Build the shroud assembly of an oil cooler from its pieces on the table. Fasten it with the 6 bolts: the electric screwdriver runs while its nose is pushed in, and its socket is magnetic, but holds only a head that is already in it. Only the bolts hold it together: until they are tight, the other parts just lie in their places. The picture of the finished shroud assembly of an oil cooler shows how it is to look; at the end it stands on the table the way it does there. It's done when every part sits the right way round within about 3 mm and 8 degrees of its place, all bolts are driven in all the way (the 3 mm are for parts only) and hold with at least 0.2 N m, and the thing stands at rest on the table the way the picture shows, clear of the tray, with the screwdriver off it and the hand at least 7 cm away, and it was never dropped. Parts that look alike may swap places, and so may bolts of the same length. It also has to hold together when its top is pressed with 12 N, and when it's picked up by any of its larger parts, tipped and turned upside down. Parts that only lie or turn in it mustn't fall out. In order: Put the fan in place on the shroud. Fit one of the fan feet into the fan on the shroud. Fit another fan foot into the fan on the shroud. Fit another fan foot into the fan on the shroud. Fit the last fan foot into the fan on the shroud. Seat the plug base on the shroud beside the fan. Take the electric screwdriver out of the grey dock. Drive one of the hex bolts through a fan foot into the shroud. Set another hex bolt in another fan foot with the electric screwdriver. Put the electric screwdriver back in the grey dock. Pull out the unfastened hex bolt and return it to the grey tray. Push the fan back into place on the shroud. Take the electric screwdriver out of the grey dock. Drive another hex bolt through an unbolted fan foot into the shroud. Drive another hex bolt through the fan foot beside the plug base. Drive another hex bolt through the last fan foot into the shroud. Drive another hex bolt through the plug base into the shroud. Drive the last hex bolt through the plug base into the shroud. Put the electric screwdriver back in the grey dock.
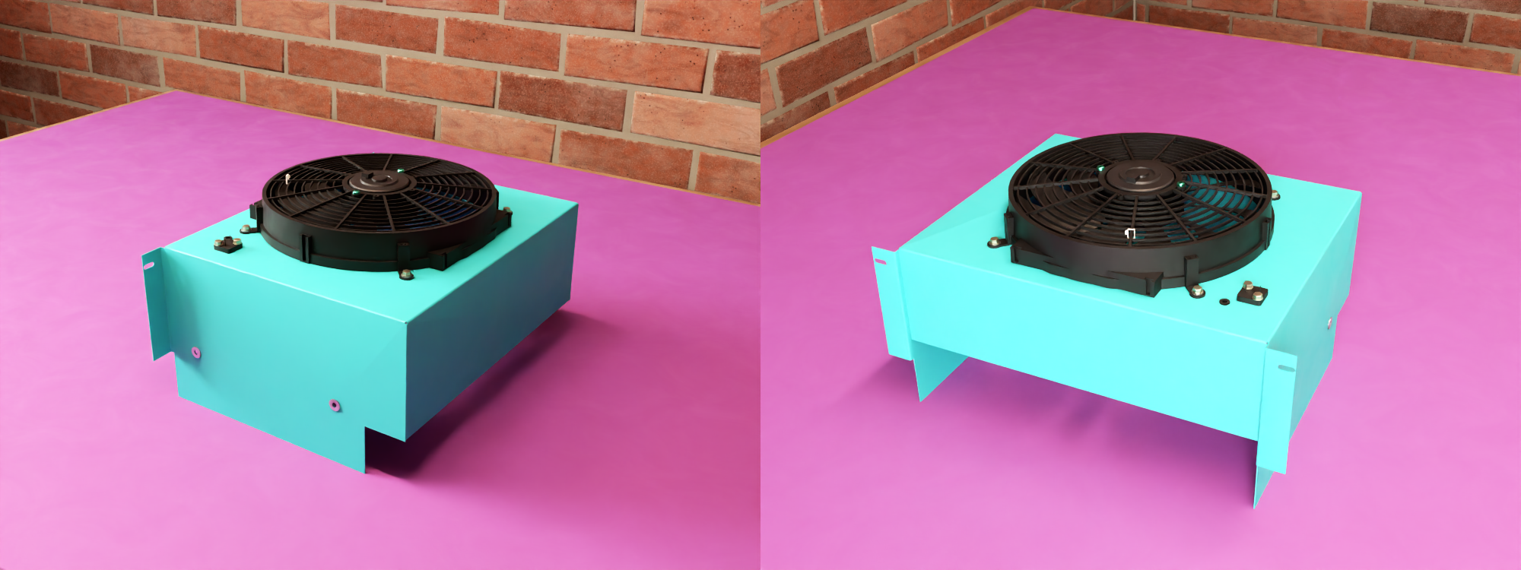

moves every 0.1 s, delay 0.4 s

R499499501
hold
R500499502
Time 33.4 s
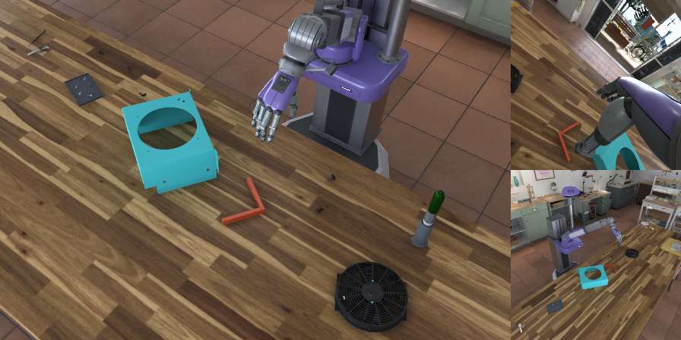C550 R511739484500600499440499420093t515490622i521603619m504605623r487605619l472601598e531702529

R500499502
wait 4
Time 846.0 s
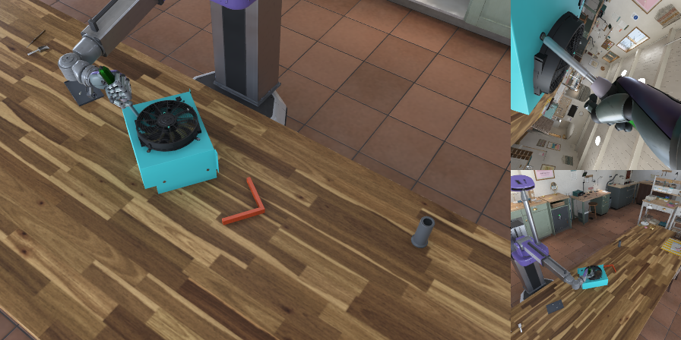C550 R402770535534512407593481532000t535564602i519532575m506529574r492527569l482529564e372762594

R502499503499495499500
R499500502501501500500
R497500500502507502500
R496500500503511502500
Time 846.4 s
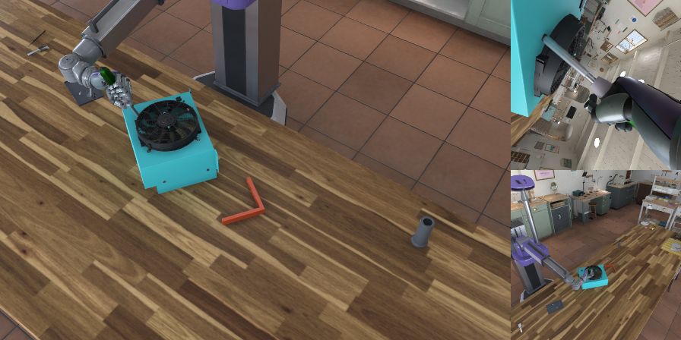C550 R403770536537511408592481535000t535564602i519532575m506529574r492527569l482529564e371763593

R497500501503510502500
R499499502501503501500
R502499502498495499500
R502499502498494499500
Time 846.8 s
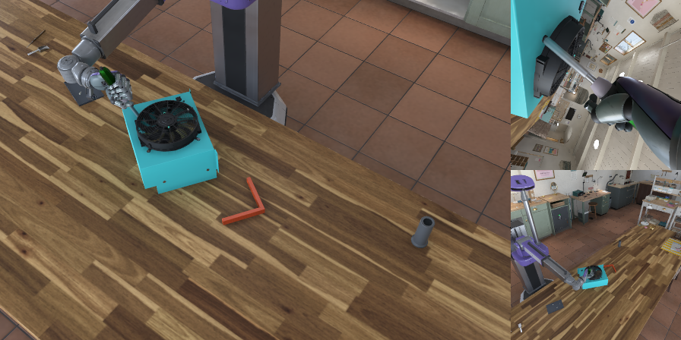C550 R402770535534513407593482532000t535564602i519532575m506529574r492527569l481529564e372762595

R501499502
hold
Rl502501494
hold
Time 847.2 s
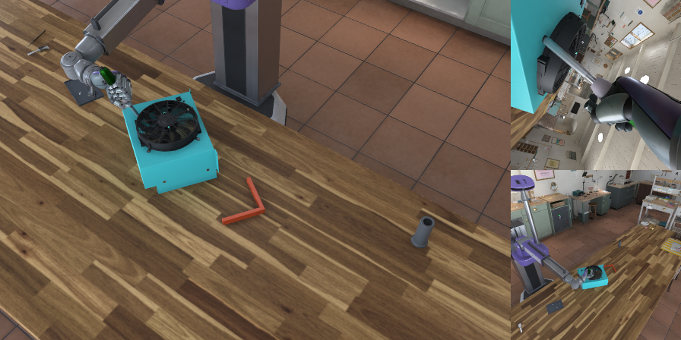C550 R402771536533513407593481530000t535564602i519532575m506529574r492527569l481529564e372762594

hold
hold
hold
hold
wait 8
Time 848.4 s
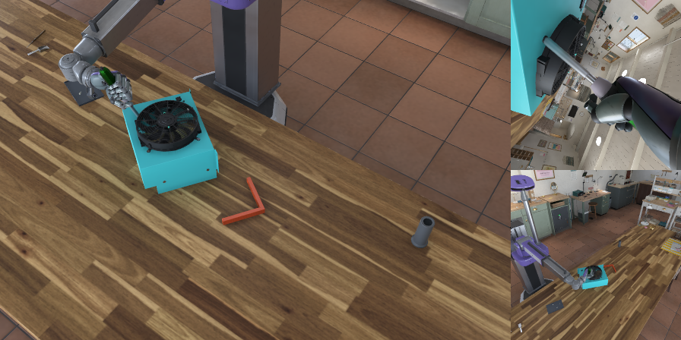C550 R402771536534513407593481532000t535564602i519532575m506529574r492527569l481529564e372762594

hold
hold
hold
hold
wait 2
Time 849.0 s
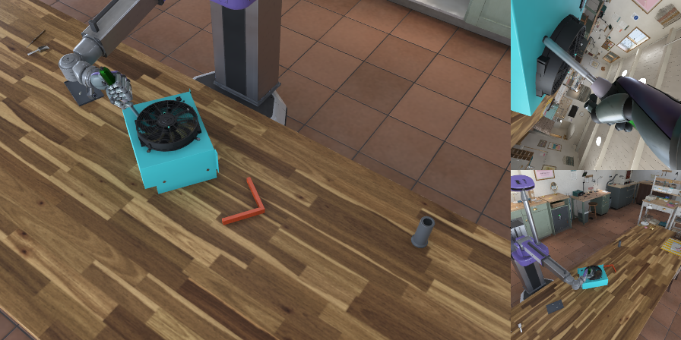C550 R402771536534513407593481531000t535564602i519532575m506529574r492527569l481529564e372762594

hold
hold
hold
hold
hold
hold
hold
hold
hold
Rl502500494
hold
hold
hold
hold
hold
hold
hold
hold
hold
Rl502501494
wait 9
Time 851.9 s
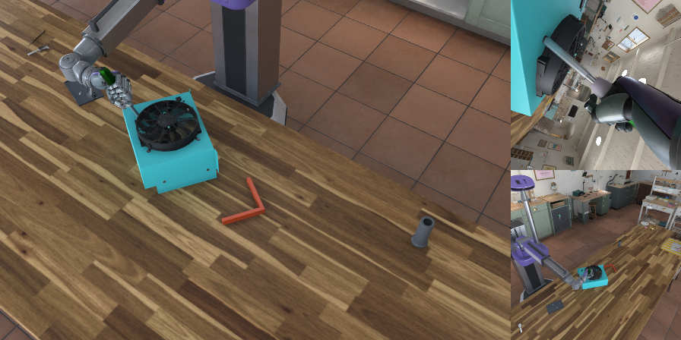C550 R402771536534513407593481531000t535564602i519532575m506529574r492527569l481529564e372762594

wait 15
R500498501
hold
R500497501
hold
hold
hold
hold
hold
hold
hold
hold
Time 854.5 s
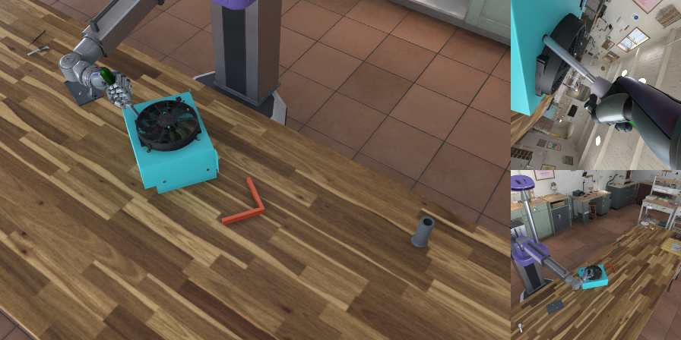C550 R402770536534512407593482531000t535564602i519532575m506529574r492527569l481529564e372762594

R499497501
hold
hold
hold
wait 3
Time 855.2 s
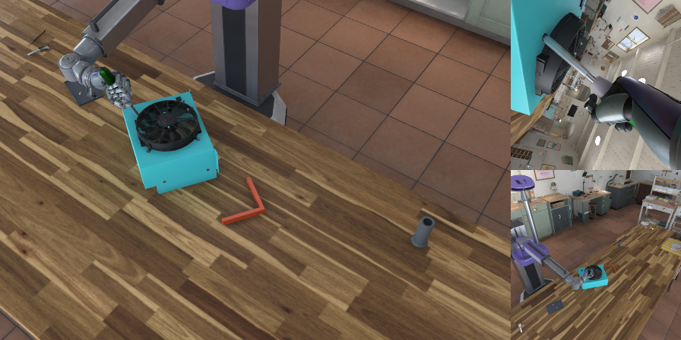C550 R402770535534512407593481531000t535564602i519532575m506529574r492527569l482529564e372762594

Rl502501493
hold
hold
R500497502
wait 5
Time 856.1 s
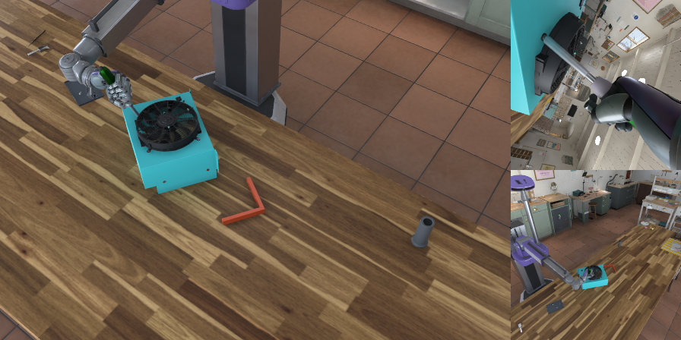C550 R402770536534512407593481531000t535564602i519532575m506529574r492527569l482529564e372761595

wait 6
Rl502500493
hold
hold
hold
hold
hold
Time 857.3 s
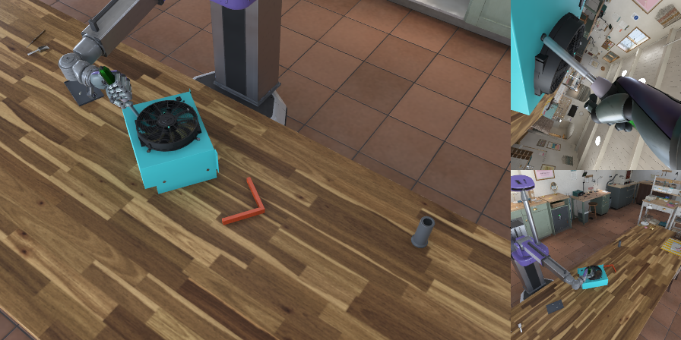C550 R402770536534512407593482531000t535564602i519532575m506529574r492527569l482529564e372761594

Rl502501494
hold
hold
hold
hold
hold
hold
hold
hold
hold
hold
hold
hold
hold
hold
hold
hold
hold
hold
hold
Rl502501494
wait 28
Rl502502494
hold
hold
R500499501
Rl502501493
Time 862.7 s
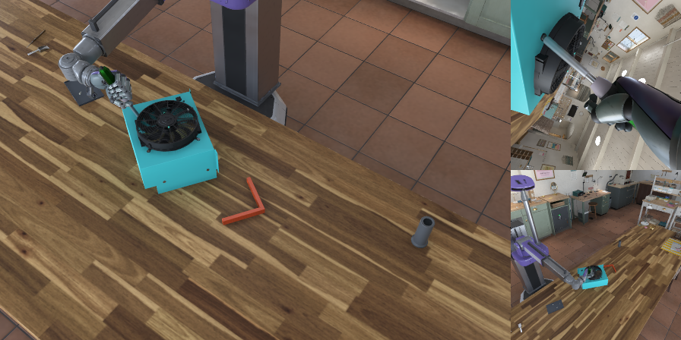C550 R402770536534512407593482531000t535564602i519532575m506529574r492527569l482529564e372761594

R500499502
R500499502
R501500502500498500500
R502499502499495499500l502500493
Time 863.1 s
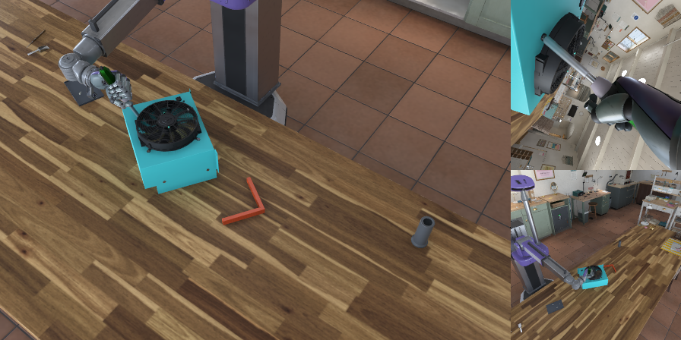C550 R402770535534512407593482531000t535564602i519532575m506529574r492527569l482529565e372762594

R501499502500498500500
R499500501501503501500
R501499502500504502500
R504498503499502504500
